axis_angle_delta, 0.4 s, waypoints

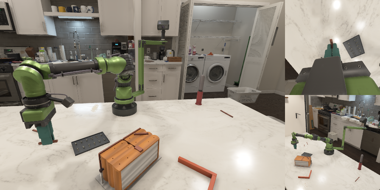R 152 -495 128, 0 0 -100, -80 61 0, 6. Camera 634 -599 417, -59 74 -33, 78 62 0

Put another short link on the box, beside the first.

position: 12.4 7.4 1.6; rotation: 0.00 -0.09 -1.00 3.8; gripper: 0.0
